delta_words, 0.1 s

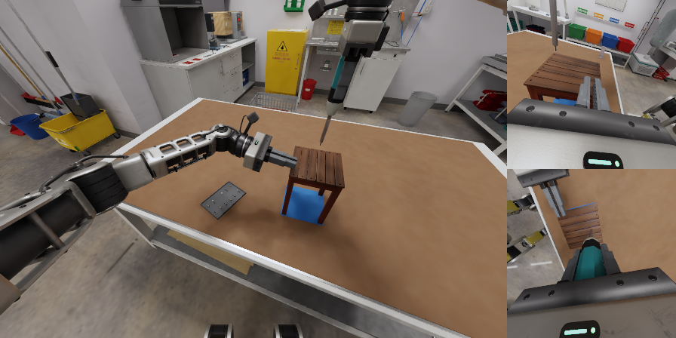R 195 139 402, 0 100 -1, 28 1 96, 34. L 104 306 342, 94 18 -29, -29 0 -96, 7. Base. Head 0 44. Camera 531, 0 70 72, 100 0 0

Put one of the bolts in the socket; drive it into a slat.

R right 20 down 9 away 15 tipaway 0 close 33 L right 0 open 2 B500500500
